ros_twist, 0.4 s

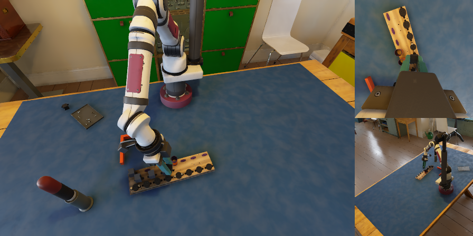R 426 -99 92, 7 24 -97, 96 -29 0, 20. Camera 654 -95 614, -63 9 -77, 18 98 -3

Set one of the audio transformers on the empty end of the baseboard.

twist: {linear: {x: -0.044, y: 0.224, z: -0.035}, angular: {x: -0.01, y: 0.00, z: 0.65}}
gripper: {position: 0.000}
